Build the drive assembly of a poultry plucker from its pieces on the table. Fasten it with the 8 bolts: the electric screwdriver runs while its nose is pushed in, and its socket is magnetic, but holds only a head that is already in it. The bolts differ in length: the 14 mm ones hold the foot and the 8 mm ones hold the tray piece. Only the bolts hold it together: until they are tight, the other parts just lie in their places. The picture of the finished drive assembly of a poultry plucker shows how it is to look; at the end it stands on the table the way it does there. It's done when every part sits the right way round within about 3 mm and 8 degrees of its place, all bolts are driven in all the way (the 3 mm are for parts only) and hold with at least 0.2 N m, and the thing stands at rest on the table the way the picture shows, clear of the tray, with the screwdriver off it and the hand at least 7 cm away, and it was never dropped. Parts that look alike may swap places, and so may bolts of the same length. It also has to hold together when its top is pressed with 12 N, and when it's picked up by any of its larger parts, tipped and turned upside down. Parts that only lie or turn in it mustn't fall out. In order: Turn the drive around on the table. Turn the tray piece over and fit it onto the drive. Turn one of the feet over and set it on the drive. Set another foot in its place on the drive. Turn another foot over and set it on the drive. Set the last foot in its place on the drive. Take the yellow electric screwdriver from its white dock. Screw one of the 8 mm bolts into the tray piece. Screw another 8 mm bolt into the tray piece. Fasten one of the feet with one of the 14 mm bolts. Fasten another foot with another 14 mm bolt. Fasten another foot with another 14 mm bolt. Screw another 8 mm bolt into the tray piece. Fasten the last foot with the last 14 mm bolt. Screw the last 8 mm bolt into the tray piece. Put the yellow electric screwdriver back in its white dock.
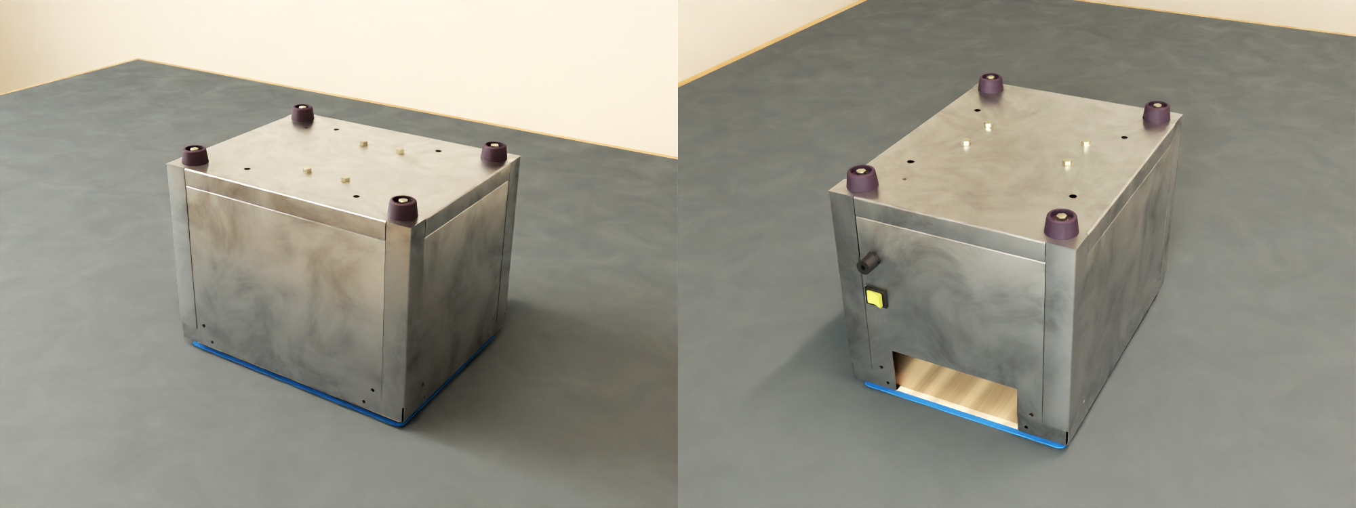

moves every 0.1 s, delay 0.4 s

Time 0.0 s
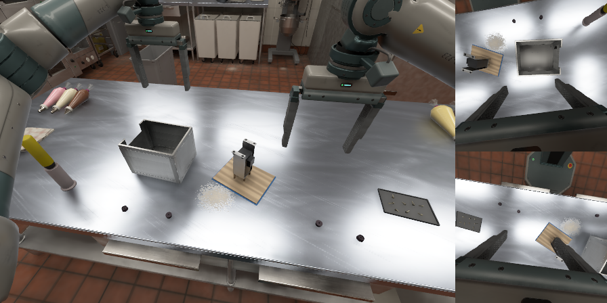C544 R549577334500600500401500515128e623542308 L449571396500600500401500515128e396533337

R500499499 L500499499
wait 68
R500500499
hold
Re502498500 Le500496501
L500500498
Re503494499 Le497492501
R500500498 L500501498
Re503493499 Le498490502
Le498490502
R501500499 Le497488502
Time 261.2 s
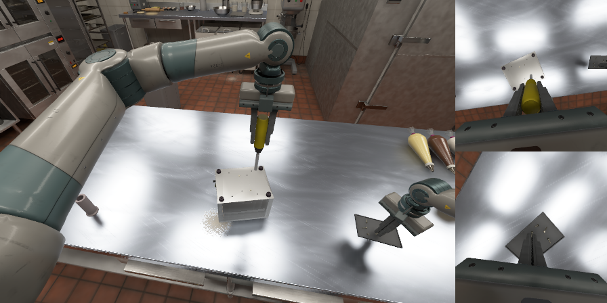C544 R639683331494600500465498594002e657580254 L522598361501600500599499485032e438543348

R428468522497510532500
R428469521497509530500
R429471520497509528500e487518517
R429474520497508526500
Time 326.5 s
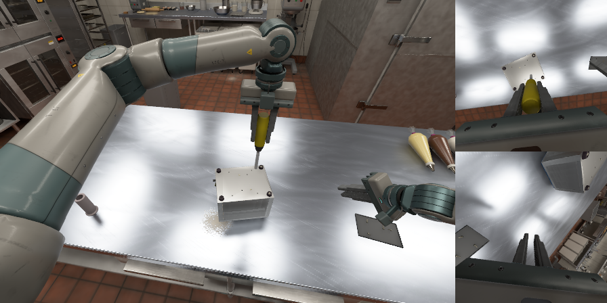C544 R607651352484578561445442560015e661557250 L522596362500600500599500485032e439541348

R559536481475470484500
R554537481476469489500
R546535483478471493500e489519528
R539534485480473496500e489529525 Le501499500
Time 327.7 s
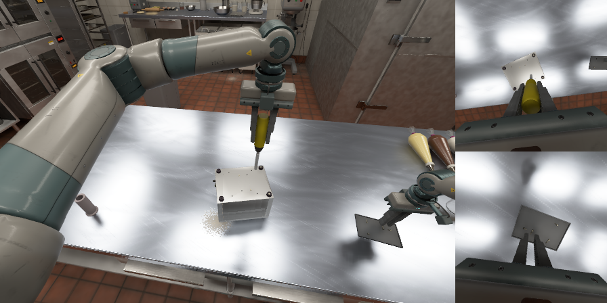C544 R650683338499600503400499510015e654564269 L522597362500600500599500485032e439541347

hold
hold
hold
hold
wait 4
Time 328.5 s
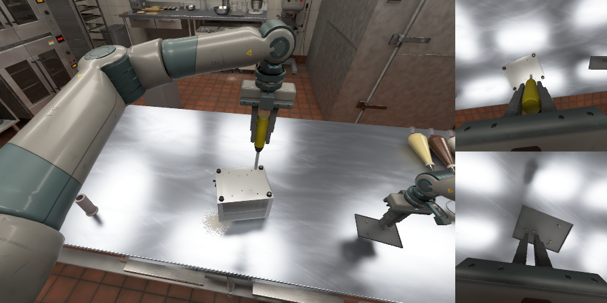C544 R651684339500600502400499510015e654564269 L522597362500600500599500485032e439541347

hold
R499498499500500499497
R498499499500502499500
R498500500500505499497
R498502500500507500500
R498502499500509500500
R498502499501507500500
R499502499
R499503499
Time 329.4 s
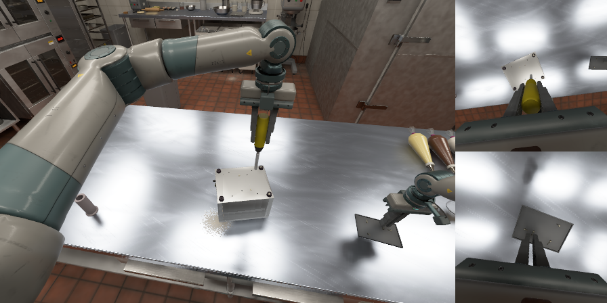C544 R650684339500600502401500513009e653564270 L522596362500600500599500485032e439541347

R499503499500501500500
R499502500
R499501499
R499501499
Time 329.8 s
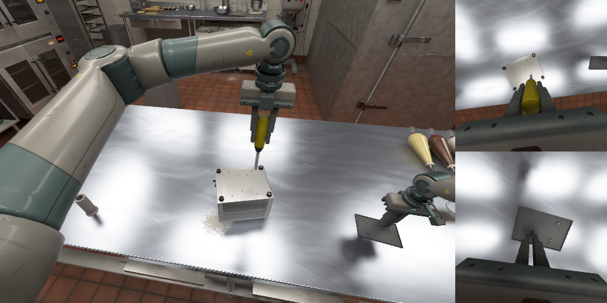C544 R650685339500600503402500519009e653565270 L522597362500600500599500485032e439541347

R498501499
R498501499
R499501499
R499498499
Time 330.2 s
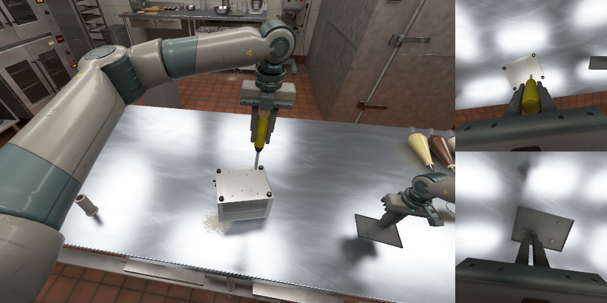C544 R650687339500600503402500520009e653566270 L522597362500600500599500485032e439541347

hold
hold
hold
hold
hold
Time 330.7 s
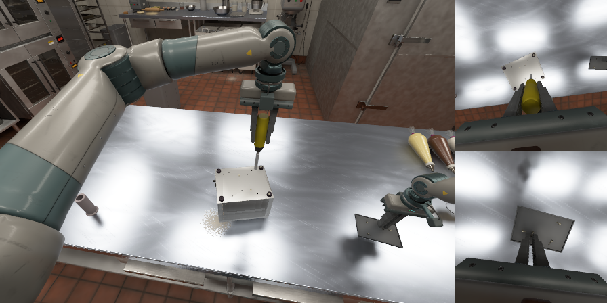C544 R650687339500600503402500520009e653566271 L522596362500600500599500485032e439541348

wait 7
R499499499500500500497
hold
R498499499500500500497
hold
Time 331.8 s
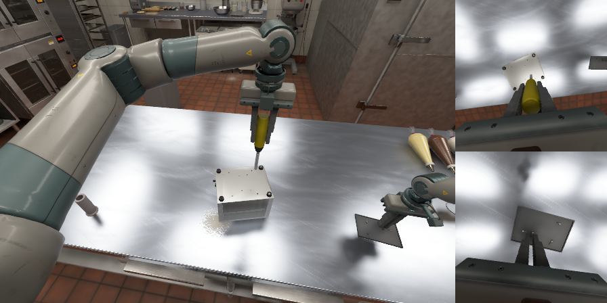C544 R650687339500600503402500520009e653566270 L522596362500600500599500485032e439541347

hold
R499499500500500499508
hold
hold
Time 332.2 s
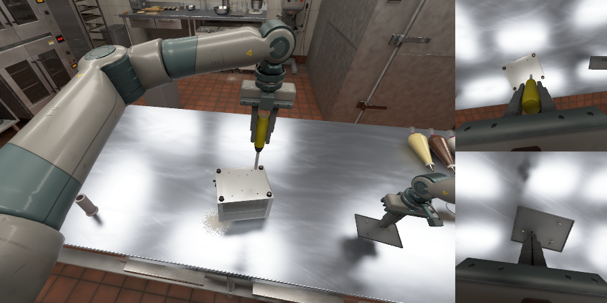C544 R650687339500600503402500520002e653566270 L522596362500600500599500485032e439541347

hold
R499499499500500500508
hold
hold
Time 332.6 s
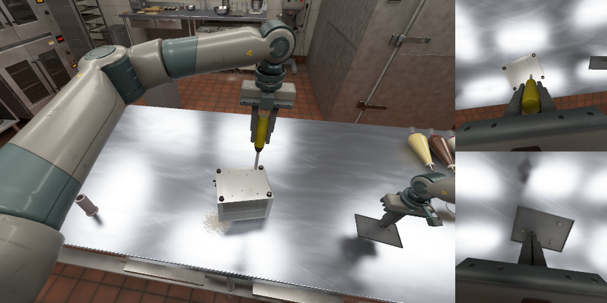C544 R650687339501600502402500520002e653566271 L522597362500600500599500485032e439541347

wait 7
R499498499501500500492
R498495499
R495491499500501501500
R486484500497504504500
R475479502495507508500
R459476503491512512500
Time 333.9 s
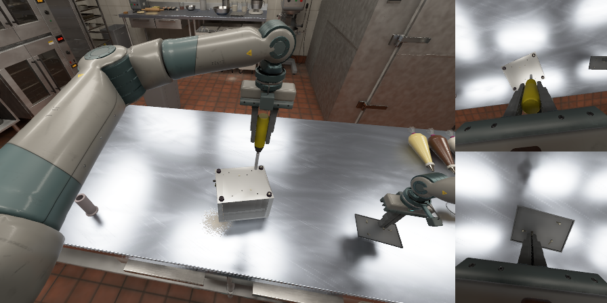C544 R650687339501600503402500520002e653566270 L522597362500600500599500485032e439541347

R445476505488516516500
R433477507486519520500
R427478508485520522500e482508529
R424477509485521523500
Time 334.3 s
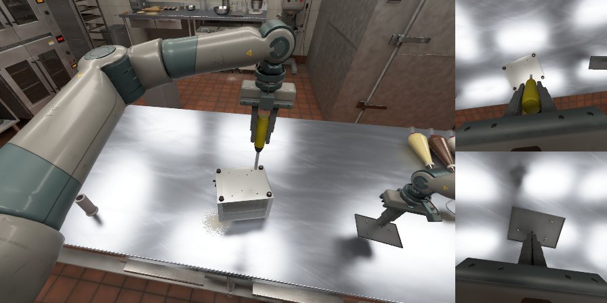C544 R644682340494600498404494527002e653564271 L522596362500600500599500485032e439541347

R424476509484522523500
R425476509484522523500
R425475510484522524500
R425473511485522524500e486518516
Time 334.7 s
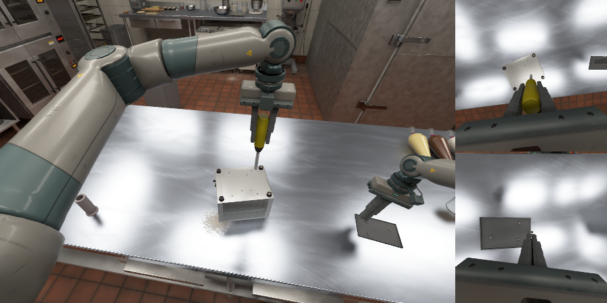C544 R622675342470595487415480549002e648566279 L522597362500600500599500485032e439542347

R424472512485522524500
R425472512485522523500
R425472514484522523500
R426472515484522523500e489522508
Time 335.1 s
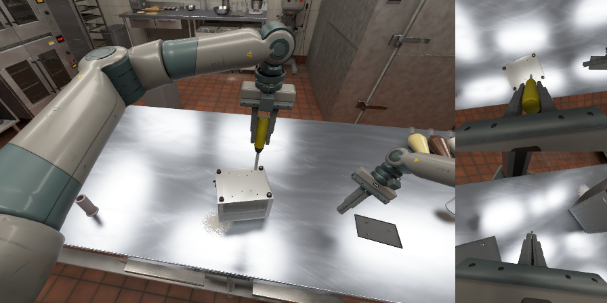C544 R598668346443580482437472572002e644571284 L522597362500600500599500485032e439542347

R427472516484522523500
R427473516485523523500
R427473515485523523500e492526499 L500499498
R429473514485523523500 L502501497
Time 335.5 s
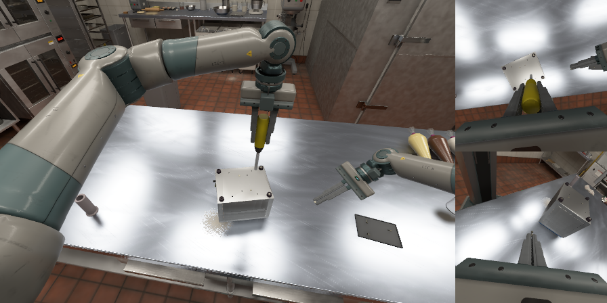C544 R574659350421560486464474590002e641576287 L522597362500600500599500485032e439541347

R432474513486521522500 L504504497
R438478512487518519500e489527499 L507508497
R446482511490515515500 L509510497
R458488509493510510500 L509511497
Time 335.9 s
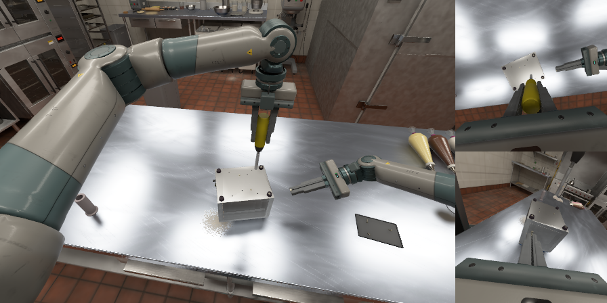C544 R550650355407537499493485599002e639583286 L522597361500600500599500485032e439541347

R469493506497507506500 L508510497
R480496503 L505508498
R488498501 L503506499
R494499500500500500500 L501504499
